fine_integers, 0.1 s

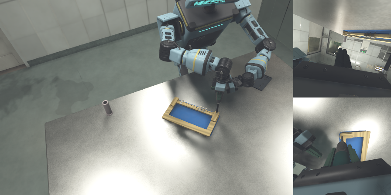R 614 -188 194, 1 0 -100, 75 -66 1, 36. L 473 -137 97, -35 -91 -23, 93 -36 0, 2. Base. Camera 1320 -745 1197, -65 14 -75, 33 93 -12
61377,-18838,19380,28569,13024,229,3607,47259,-13688,9734,16709,11549,-13240,179,0,0,0

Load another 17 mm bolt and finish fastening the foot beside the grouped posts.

60693,-18657,20750,28063,14016,271,3,47234,-13681,9745,16709,11546,-13238,46,-10,-22,0
